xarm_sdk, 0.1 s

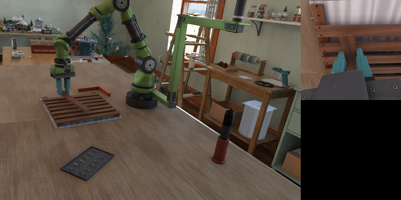R 385 -64 71, -1 0 -100, -97 -23 1, 25. Camera 584 1042 476, -49 -80 -36, -87 48 11
arm.set_servo_cartesian([384.6, -64.1, 71.2, 179.7, 0.3, -76.6])
arm.set_gripper_position(223)

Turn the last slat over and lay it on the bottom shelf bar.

arm.set_servo_cartesian([367.0, -80.6, 72.1, 179.7, 0.3, -92.1])
arm.set_gripper_position(1)
